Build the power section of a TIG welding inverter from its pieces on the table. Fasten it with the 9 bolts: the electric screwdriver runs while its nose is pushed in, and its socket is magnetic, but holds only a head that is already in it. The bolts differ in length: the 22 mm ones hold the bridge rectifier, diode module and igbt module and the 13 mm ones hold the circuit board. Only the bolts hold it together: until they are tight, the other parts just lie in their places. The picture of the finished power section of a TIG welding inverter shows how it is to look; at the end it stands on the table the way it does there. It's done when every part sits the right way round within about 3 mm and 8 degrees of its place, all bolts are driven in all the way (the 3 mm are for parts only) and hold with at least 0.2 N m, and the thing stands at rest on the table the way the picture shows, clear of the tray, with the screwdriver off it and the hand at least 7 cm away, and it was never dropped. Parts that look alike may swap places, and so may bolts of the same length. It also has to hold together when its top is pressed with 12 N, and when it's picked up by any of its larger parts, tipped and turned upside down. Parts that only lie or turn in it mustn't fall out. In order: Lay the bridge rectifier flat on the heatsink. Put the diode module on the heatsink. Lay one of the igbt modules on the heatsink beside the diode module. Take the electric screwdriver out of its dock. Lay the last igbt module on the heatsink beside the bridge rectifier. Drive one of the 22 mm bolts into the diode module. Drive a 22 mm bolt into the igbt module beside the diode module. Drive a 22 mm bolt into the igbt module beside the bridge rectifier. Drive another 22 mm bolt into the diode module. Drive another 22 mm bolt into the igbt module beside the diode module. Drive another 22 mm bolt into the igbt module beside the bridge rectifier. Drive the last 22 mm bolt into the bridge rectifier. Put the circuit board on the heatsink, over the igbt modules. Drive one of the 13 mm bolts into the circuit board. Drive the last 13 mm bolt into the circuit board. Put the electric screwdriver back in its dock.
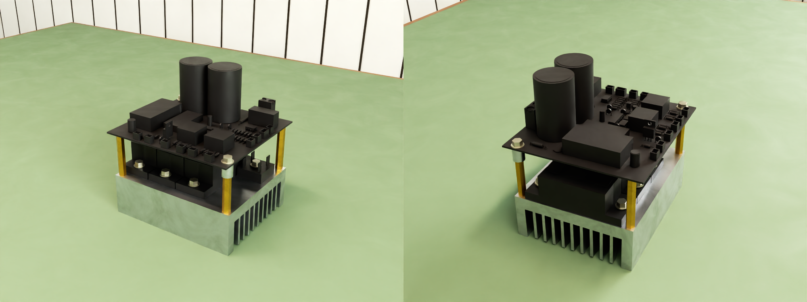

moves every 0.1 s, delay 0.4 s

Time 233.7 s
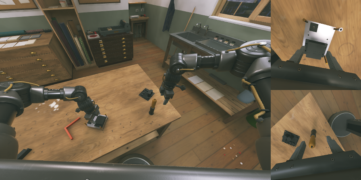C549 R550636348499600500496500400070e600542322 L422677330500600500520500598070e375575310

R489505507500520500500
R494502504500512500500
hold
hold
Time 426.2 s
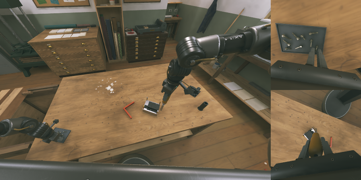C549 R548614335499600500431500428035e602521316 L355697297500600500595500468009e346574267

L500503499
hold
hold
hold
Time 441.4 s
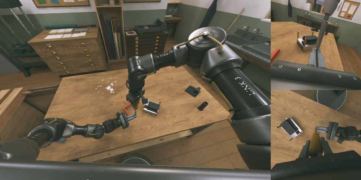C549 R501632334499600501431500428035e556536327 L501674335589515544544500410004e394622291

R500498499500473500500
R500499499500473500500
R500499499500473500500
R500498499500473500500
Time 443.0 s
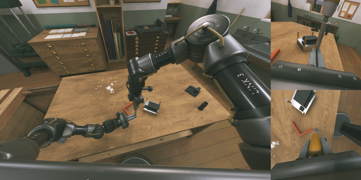C549 R501632334499600501546501411035e552528325 L501674335589515544544500410004e394622291

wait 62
L500500500500500500515
L500500500500500500507
hold
hold
hold
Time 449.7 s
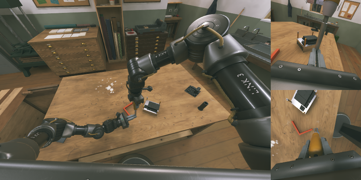C549 R501632334499600501547501412035e552528325 L501674335589515544544500410004e394622291

L498500498
L495500497
R500498500 L488500494
R502497500 L481500491499500501500
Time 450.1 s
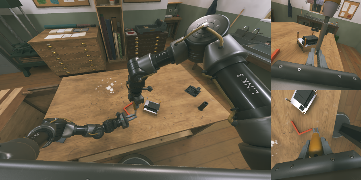C549 R501633334499600500547500412035e552528325 L501674335589515544544500410011e394622291

R507495503500504500500 L470501489496499503500
R513495507500508500500e511495500 L461502488493498505500e468480494
R523496515500514500500 L453504488489497507500
R532498523501518500500 L448505488486497509500
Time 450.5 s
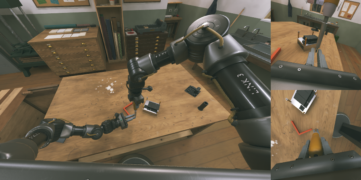C549 R501632334499600500547500412035e552528325 L498674333589516544544500410011e392621290

R539498529500523500500 L447507489485497510500
R542498532500526500500 L447509490485497510500
R544498532500528500500 L447510490485496510500
R544499530500527499500e530503499 L447509490484496510500
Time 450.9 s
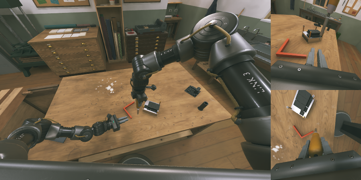C549 R507631338499600500535500406035e557527326 L482675329586527544547493412011e380614288

R546501531500527499500 L445509489484495511500
R548503531501527500500 L444509488485495511500e477467490
R548503530501527500500 L444508489486494511500
R547503529500527500500 L445506490487494511500
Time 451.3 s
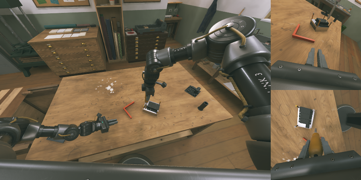C549 R523631350499600500500500400035e570529326 L461678325578547540553482417011e366602283

R540507525500527500500 L445506488487493511500
R531512520501525500500 L443508487487493511500
R520518513500521499500e504516502 L442508487487492512500
R512521508500516499500 L443507488487492512500
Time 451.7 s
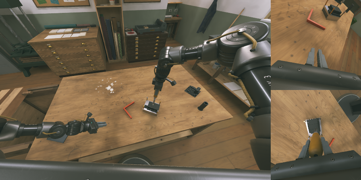C549 R542632362500600501464500407035e582532325 L439682320567566535563475426011e356589279

R505519503500510500500 L442506488487492512500
R502513501501505500500 L441505488488492512500
R501505500 L441505488489491513500
R500501499 L442505487489491513500e495487494
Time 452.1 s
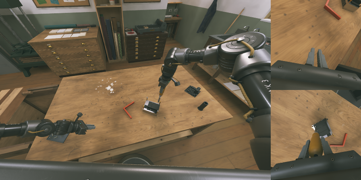C549 R554638370500600500436500423035e588539326 L416685316552581528574474438011e350580272

L443505488490491514500
L443505489490490514500
L443505488490490514500
L444505488491490513500
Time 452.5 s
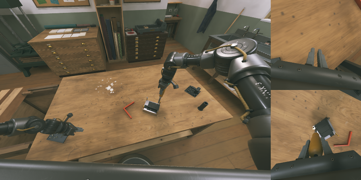C549 R555643370500600501431501428035e588543326 L393687311535592519585478452011e346573267

L448505488492491513500
L453504489493493511500
L464504492494495509500
L476503495496496506500
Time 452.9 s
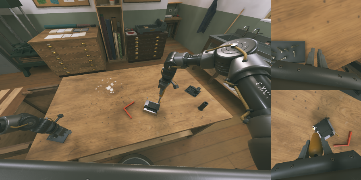C549 R555643370500600501431501428035e588543326 L370688306516598509593488466011e345570266

L489502498
L496500499
hold
hold
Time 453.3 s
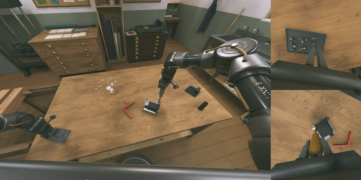C549 R555643370500600501431501428035e588543326 L353690302502600501597499476011e345570266

L500500500
hold
hold
hold
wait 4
